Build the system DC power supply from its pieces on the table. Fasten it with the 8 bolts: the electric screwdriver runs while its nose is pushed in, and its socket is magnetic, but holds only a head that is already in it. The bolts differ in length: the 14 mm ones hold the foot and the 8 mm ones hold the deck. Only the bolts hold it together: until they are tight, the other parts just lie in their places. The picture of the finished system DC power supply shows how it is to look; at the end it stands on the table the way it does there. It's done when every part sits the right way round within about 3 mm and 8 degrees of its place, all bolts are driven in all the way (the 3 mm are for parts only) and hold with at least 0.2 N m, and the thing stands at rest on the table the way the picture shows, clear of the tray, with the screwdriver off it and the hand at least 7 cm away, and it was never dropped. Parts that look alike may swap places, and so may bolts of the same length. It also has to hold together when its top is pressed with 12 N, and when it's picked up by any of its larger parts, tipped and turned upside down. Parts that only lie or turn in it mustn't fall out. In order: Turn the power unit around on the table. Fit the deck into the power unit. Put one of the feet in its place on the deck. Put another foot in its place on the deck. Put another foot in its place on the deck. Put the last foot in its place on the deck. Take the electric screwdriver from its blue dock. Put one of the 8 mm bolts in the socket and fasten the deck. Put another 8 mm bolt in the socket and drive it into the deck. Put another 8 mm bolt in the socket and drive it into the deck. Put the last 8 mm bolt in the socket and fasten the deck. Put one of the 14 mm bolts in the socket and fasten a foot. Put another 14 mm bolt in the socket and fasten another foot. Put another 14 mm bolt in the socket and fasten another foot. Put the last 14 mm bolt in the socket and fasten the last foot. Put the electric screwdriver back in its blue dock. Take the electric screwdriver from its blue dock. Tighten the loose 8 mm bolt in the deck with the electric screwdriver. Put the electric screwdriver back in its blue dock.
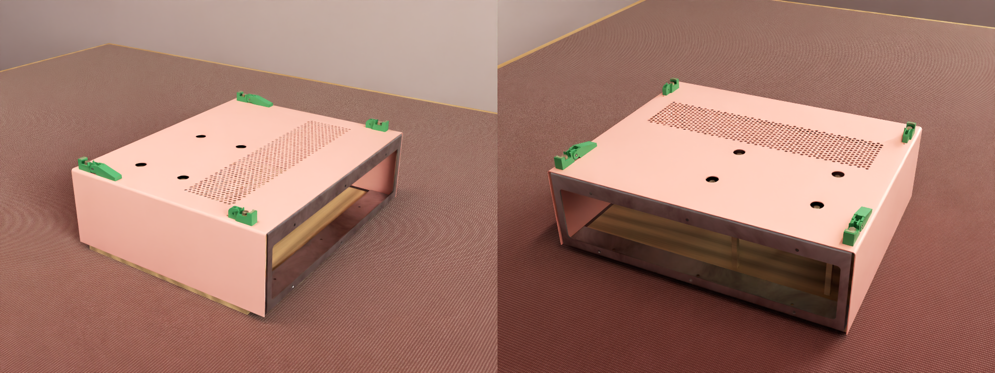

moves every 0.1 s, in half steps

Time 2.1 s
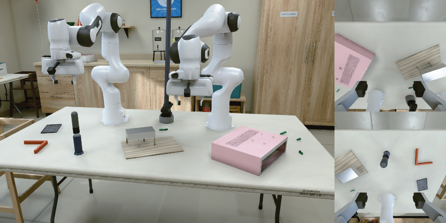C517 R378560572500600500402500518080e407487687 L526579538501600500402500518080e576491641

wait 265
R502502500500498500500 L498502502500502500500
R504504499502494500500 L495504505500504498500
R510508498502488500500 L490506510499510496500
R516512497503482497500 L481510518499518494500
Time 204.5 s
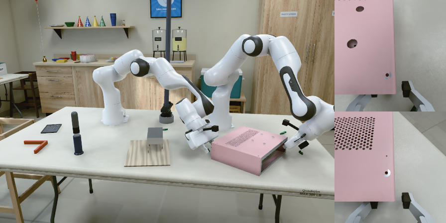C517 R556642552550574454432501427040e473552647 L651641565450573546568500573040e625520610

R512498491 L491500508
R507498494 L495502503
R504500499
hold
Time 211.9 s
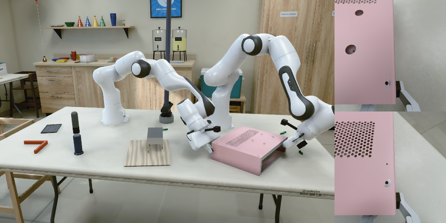C517 R557642551550573454432500427011e474554648 L650642566450573546568500573011e625519610

R508474500 L491476498
R511460502e509478523 L491464496
R509440504 L493448495
R508432507 L493436495
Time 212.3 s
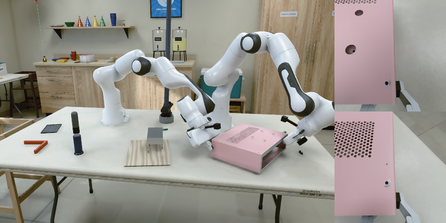C517 R557637551550574454432501427011e475550650 L650636567450573547568500573011e623516613

R507424503 L490430494
R506426501500498500500 L489430496
R503424497500496500500 L487430497500498500500
R497430495498496500500 L481434498
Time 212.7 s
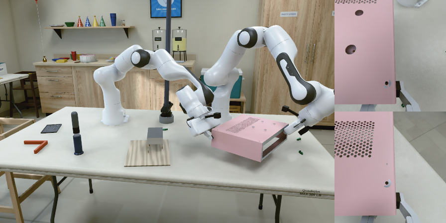C517 R556623550550574454432500426011e473540653 L649622566450573546568500574011e620510617

R486442493498494500500 L471446500500496500500
R478454491500494500500 L460456503500496500500
R466464485500492500500 L447468503500494502500
R457472481500492500500e473472487 L439476503500494500500
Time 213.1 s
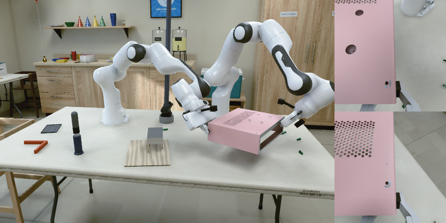C517 R550615548552574456435500424011e468532651 L643614567448574544564500576011e615504623

R455480479500490500500 L435486502500492502500
R453484480500490500500 L433492504500492502500
R450486478500490500500 L429492505500492500500
R450486476500490500500 L427490503500492500500
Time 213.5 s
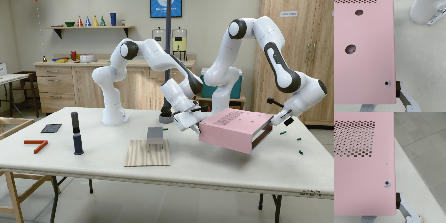C517 R540614543554574460440500420011e461528647 L631614569446573541560500580011e609499627

R450486476500490500500 L425492504500490500500
R450488476500490500500 L423494504500490500500
R448488476500490500500 L421492505500490500500
R445488475500488500500 L417492504500490500500
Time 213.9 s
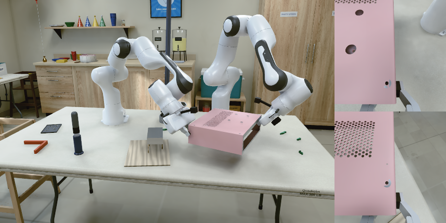C517 R526614537558574465448500415011e453524642 L614613570442573535552500585011e603495632

R444488477498488500500 L413494506500490500500
R442490480500488500500 L410494509500490500500
R441490482500488500500e474488491 L406494512500488500500
R439490484500486500500 L405494514500488500500
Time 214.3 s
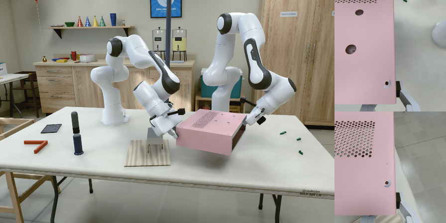C517 R511614531561574470456500410011e445522639 L596614573439574530544500590011e597492638

R440490488500486500500 L406494518500488500500
R443490494500486500500 L409494522500488500500
R448490495500488498500 L412492521500488500500
R452490496500488498500 L417492522500490500500
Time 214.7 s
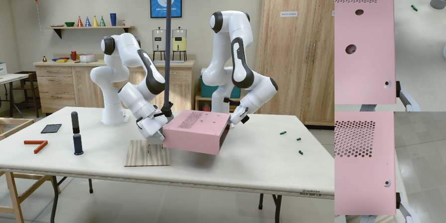C517 R497614528563574476465500406011e438519637 L577614578437574523535500594011e589489645

R457490499500488500500 L421492521500490500500
R459490501500488500500 L423492525500490502500
R462490502500488500500 L427492524500490500500
R464490504498488498500 L429492523500490500500
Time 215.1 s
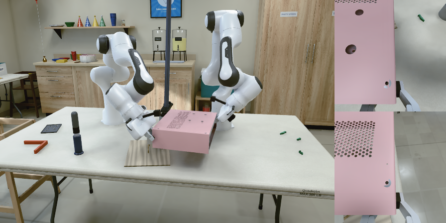C517 R486614527565574482473500404011e433518635 L562614584435573518527500596011e583488653

R464490506498490498500 L433492523500492500500
R465492508500490500500 L433492523500492500500
R467492509500490500500e493492504 L434492525500492500500
R468490511500490500500 L434492526500492500500
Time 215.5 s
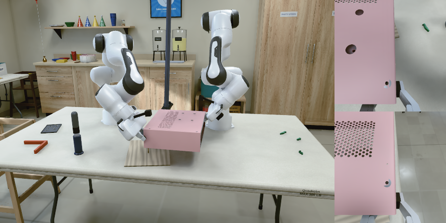C517 R476614528566574487480500402011e429517635 L548614589434574513520500598011e579487661

R472488512500490500500 L438492526500492500500
R472490512500490500500 L438492524500492500500
R472492514500490498500 L438492524500492500500
R472492514500492498500 L436492524500494500500
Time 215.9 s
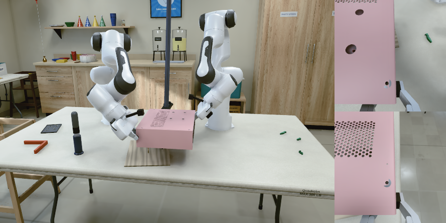C517 R468614530567574491487500401011e426515635 L535614596433574508513500599011e577488669

R473492516500490500500 L438492524500494500500
R475492516500490500500 L438492524500492500500
R475492516500490500500 L439492521500492500500
R477494515500490500500 L441492521500494500500
